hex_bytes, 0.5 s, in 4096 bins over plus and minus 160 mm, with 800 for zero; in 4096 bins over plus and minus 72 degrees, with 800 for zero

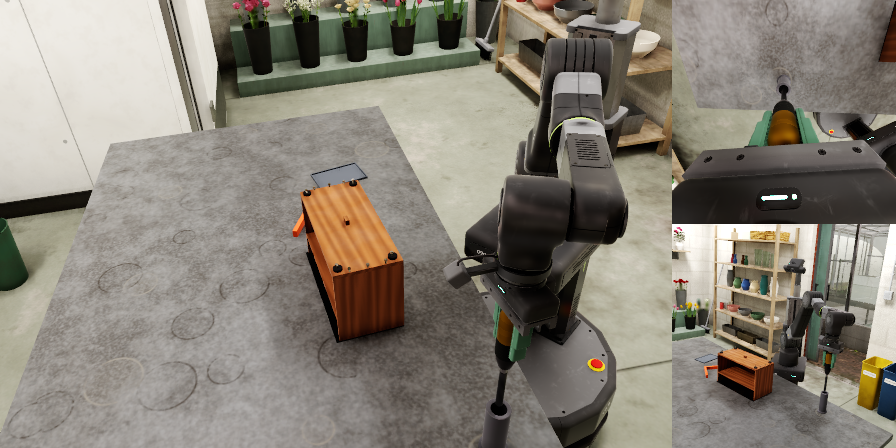R 195 607 531, -1 100 0, -28 0 96, 32. Base. Camera 867, -5 59 81, 100 8 0

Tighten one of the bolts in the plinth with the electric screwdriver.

8D59955FC800800800FFF800800800
